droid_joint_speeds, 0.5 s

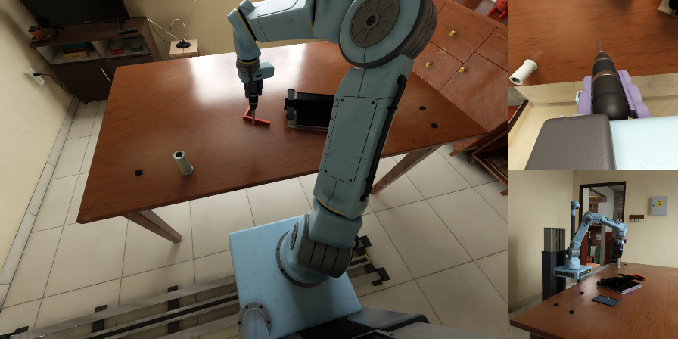R joints 31 30 55 95 -49 82 0, 548 52 238, 0 0 -100, 10 -99 0, 33. Torso joints 423. Base. Camera 7 168 636, 52 -13 -84, -24 -97 0

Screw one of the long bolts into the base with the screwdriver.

[0.23, 0.15, -0.14, -0.19, -0.06, 0.02, -0.25, 1.00, 0.000, 0.000, 0.000, 0.000]
